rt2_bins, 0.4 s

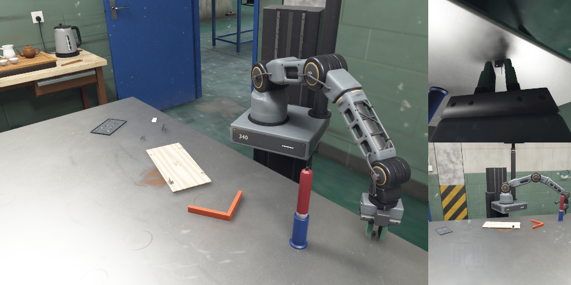R 432 457 783, 0 -1 -100, -24 97 -1, 21. Base. Camera 1324 462 1477, -77 -43 -47, -48 88 -2

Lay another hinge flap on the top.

0 126 129 137 130 123 224 198 128 128 128
